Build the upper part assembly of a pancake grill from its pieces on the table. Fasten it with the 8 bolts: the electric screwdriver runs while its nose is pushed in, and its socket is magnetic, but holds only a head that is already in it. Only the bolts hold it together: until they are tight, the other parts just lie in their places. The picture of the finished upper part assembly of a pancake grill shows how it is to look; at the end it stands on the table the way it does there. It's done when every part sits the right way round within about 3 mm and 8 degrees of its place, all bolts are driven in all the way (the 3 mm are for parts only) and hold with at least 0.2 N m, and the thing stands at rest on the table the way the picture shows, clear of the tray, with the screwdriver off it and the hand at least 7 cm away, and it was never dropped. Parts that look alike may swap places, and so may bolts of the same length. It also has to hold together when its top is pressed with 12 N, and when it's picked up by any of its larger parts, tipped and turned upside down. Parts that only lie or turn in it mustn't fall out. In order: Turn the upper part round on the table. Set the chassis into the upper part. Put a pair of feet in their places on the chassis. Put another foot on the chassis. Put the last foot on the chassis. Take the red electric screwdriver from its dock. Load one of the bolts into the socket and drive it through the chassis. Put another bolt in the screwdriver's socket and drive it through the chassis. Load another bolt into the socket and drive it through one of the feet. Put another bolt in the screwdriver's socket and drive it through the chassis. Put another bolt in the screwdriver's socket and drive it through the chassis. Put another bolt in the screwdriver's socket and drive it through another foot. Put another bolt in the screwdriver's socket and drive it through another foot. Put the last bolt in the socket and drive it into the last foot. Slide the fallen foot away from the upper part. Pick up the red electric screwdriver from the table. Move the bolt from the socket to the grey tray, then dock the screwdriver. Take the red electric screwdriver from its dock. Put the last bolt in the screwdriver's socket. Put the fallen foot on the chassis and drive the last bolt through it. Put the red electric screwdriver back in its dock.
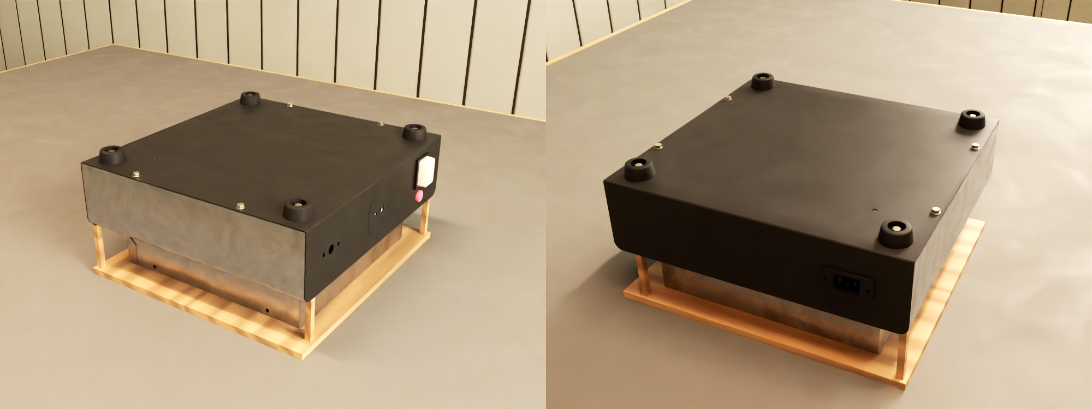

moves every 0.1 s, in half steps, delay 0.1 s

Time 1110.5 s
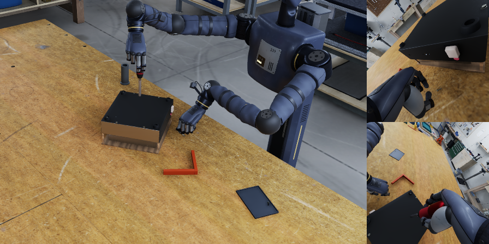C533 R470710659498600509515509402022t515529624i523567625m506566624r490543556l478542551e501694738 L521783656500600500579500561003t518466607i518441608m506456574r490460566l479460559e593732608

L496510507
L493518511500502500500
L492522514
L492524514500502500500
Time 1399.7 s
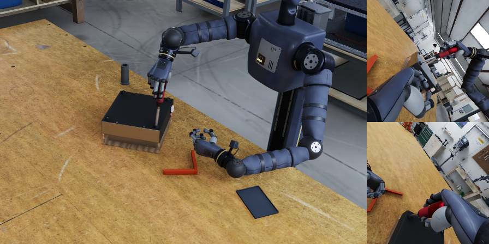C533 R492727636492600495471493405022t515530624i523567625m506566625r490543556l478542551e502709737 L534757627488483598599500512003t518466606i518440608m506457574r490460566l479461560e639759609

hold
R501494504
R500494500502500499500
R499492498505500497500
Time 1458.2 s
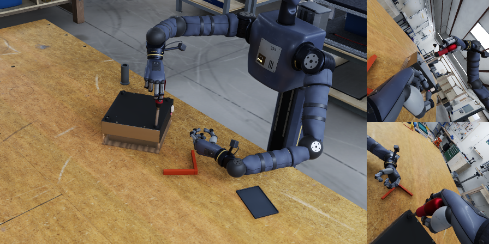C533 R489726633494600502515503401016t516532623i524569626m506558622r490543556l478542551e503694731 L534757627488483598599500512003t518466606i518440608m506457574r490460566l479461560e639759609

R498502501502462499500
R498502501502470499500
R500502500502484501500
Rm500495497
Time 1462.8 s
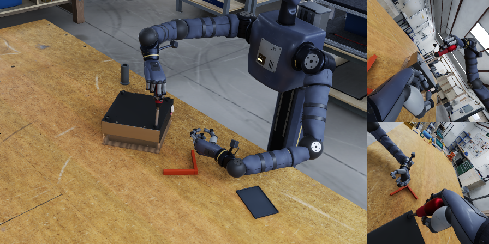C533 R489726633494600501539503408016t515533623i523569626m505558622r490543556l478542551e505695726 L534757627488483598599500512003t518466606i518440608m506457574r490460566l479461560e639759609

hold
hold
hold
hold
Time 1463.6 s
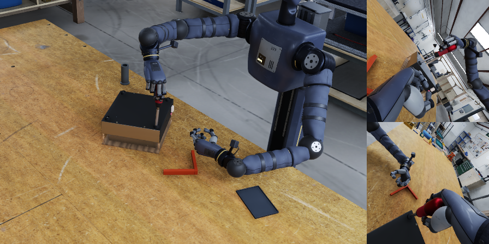C533 R489726633494600501539503408016t515533623i523569626m505558622r490543556l478542551e505695726 L534757627488483598599500512003t518466606i518440608m506457574r490460566l479461560e639759609

hold
hold
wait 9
Rt502520493
hold
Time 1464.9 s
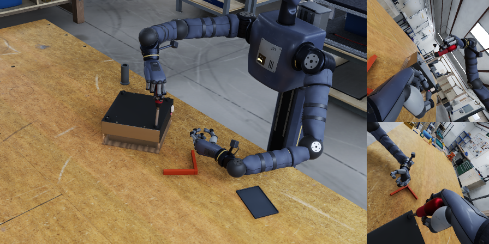C533 R489726633494600501539503408016t515533623i523569626m505558622r490543556l478542551e505695726 L534757627488483598599500512003t518466606i518440608m506457574r490460566l479461560e639759609

hold
hold
hold
hold
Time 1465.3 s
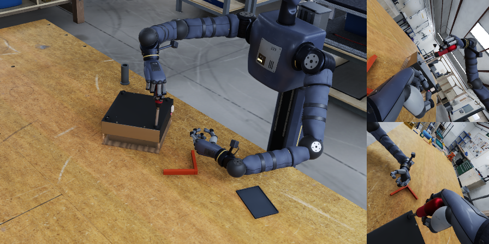C533 R489726633494600501539503408016t514533623i523569626m505558622r490543556l478542551e505695726 L534757627488483598599500512003t518466606i518440608m506457574r490460566l479461560e639759609

hold
hold
hold
hold
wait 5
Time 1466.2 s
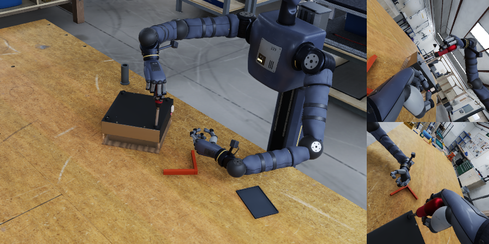C533 R489726633494600501539503408016t514533623i523569626m505558622r490543556l478542551e505696726 L534757627488483598599500512003t518466606i518440608m506457574r490460566l479461560e639759609

hold
hold
hold
hold
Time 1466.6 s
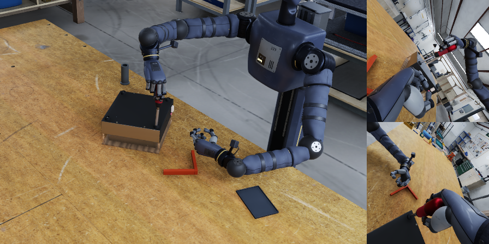C533 R489726633494600501539503408016t514533623i523569626m505558622r490543556l478542551e505696726 L534757627488483598599500512003t518466606i518440608m506457574r490460566l479461560e639759609

Rt503520493
hold
Rm501496499
hold
hold
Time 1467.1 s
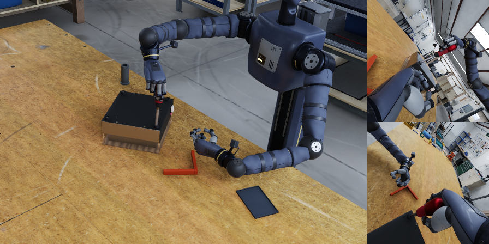C533 R489726633494600501539503408016t515532623i523569626m506558622r490543556l478542551e505696726 L534757627488483598599500512003t518466606i518440608m506457574r490460566l479461560e639759609

Rt502520493
Rm500497499
Rt502519494
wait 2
Rt501514495i498482494m500498499
Rt500505499i499494499m500499500
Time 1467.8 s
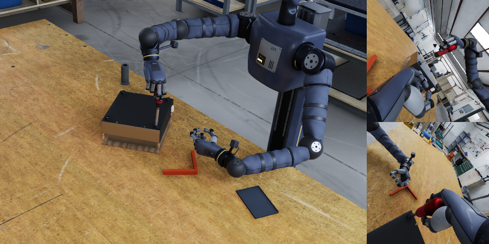C533 R489726633494600501539503408016t515532623i523569626m506558622r490543556l478542551e505696726 L534757627488483598599500512003t518466606i518440608m506457574r490460566l479461560e639759609

Rt500499500i500501500m500501500
Rt500498500i500502500m500502500
Rt500497500i500503500m500504500
Rt500496500i500503500m500504500
Rt500485500i500511499m500517502r500498504l501498502
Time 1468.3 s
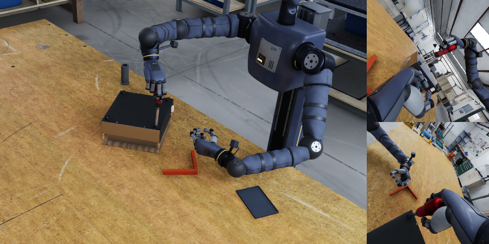C533 R489726634494600501539503408022t515529624i523572626m506561622r490543556l478542551e505695726 L534757627488483598599500512003t518466606i518440608m506457574r490460566l479461560e639759609

Rt501481500m501519502r500499503l500499503
Rt501481500i500505500r500498507l501498506
Rt501487500m500506501r500500504
Rm500502501r500499503l500500503
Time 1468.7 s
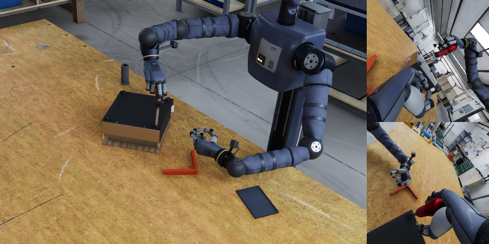C533 R489726633494600501539504408056t516509624i523581625m506579624r490541561l479540556e505695726 L534757627488483598599500512003t518466606i518440608m506457574r490460566l479461560e639759609

Rt500497500r500500502l500500502
Rt499501500r500500502l500500502
Rt499503500r500500502
R500500500t499504501r500500502
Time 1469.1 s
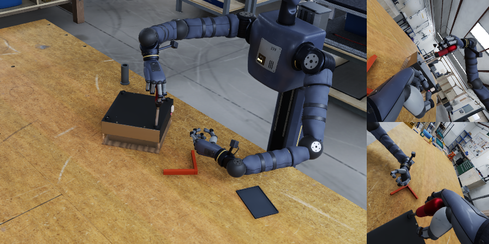C533 R489726633494600501539504408060t515506624i523580626m506581625r490541564l479539559e505695726 L534757627488483598599500512003t518466606i518440608m506457574r490460566l479461560e639759609

Rt500505501r500499501
Rt500505501r500499501
Rt500505500
hold
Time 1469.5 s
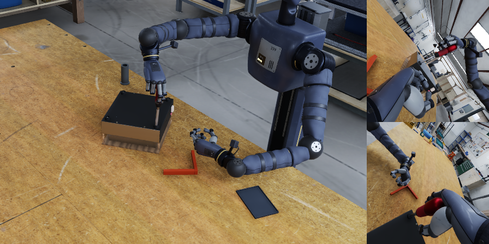C533 R489726633494600501539504408054t515511625i523580626m506581625r490540566l479539559e505695726 L534757627488483598599500512003t518466606i518440608m506457574r490460566l479461560e639759609

Rt500503499
hold
hold
hold
hold
Rt499499501
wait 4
Rt501500500
hold
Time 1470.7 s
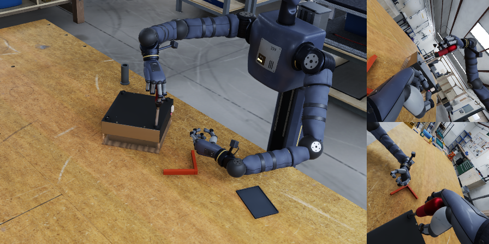C533 R489726633494600501539504408052t514513625i523580626m506581625r490540566l479540559e505695726 L534757627488483598599500512003t518466606i518440608m506457574r490460566l479461560e639759609

Rt501500499
hold
hold
hold
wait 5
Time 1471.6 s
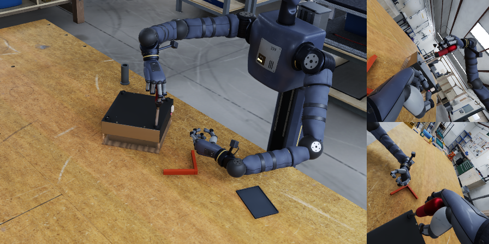C533 R489726633494600501539504408052t515513624i523580626m506581625r490540566l479540559e505695726 L534757627488483598599500512003t518466606i518440608m506457574r490460566l479461560e639759609

Rt500500501
hold
hold
hold
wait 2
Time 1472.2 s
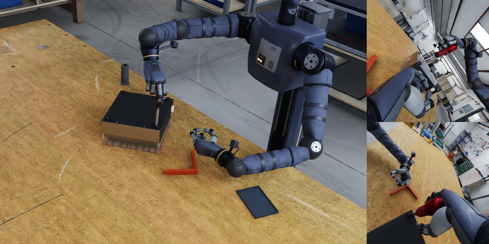C533 R489726633494600501539504408052t515513625i523580626m506581625r490540566l479540559e505695726 L534757627488483598599500512003t518466606i518440608m506457574r490460566l479461560e639759609

Rt499501500
hold
hold
hold
Rt500500499
hold
Rt501500499
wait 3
Rt500500501
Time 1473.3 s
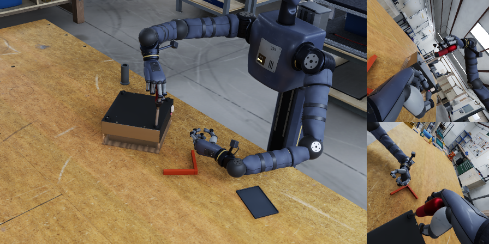C533 R489726633494600501539504408052t515514624i523580626m506581625r490540566l479540559e505695726 L534757627488483598599500512003t518466606i518440608m506457574r490460566l479461560e639759609

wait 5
Rt500499500
hold
hold
R500496500
R500494500
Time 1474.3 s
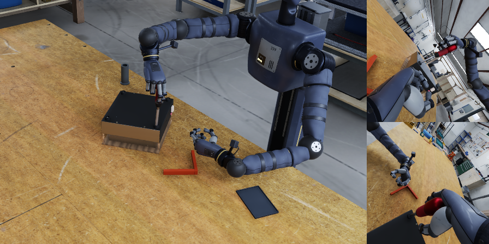C533 R489726633494600501539504408053t515513625i523580626m506581625r490540566l479540559e505695726 L534757627488483598599500512003t518466606i518440608m506457574r490460566l479461560e639759609

R504492501498500501500
R505494504497500503500t500501500
R507496504496502505500
R509498505496502505500
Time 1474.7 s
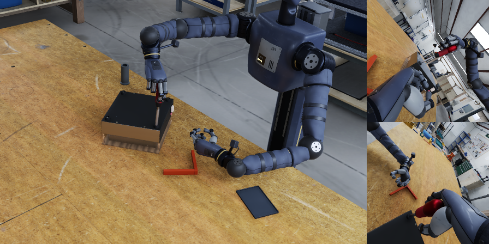C533 R489725634492600500539503408053t515513625i523580626m506581625r490540566l479540559e505695727 L534757627488483598599500512003t518466606i518440608m506457574r490460566l479461560e639759609

R507500504497500503500
R503500503498500501500
R502500501
hold
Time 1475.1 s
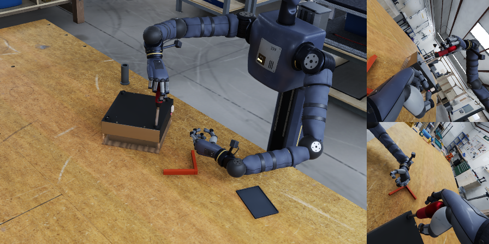C533 R490725634490599498538502408052t515513625i523580626m506581625r490540566l479540559e503696730 L534757627488483598599500512003t518466606i518440608m506457574r490460566l479461560e639759609

hold
hold
hold
hold
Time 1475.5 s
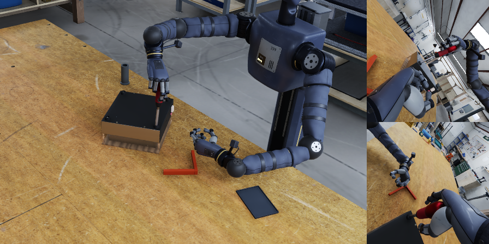C533 R491725634490599498538502408052t515513625i523580626m506581625r490540566l479540559e503696730 L534757627488483598599500512003t518466606i518440608m506457574r490460566l479461560e639759609

hold
hold
hold
hold
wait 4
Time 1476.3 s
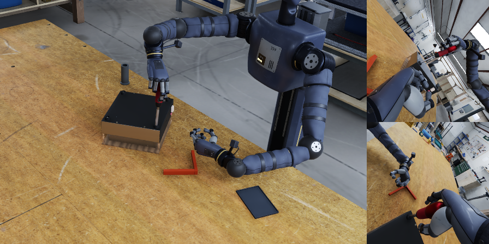C533 R491725634490599498538502408052t515513625i523580626m506581625r490540566l479540559e503696730 L534757627488483598599500512003t518466606i518440608m506457574r490460566l479461560e639759609

hold
hold
hold
hold
hold
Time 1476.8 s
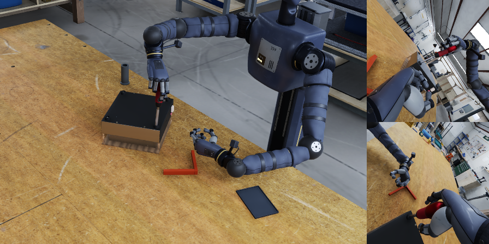C533 R491725634490599498538502408052t515513625i523580626m506581625r490540566l479540559e503696730 L534757627488483598599500512003t518466606i518440608m506457574r490460566l479461560e639759609

hold
hold
hold
hold
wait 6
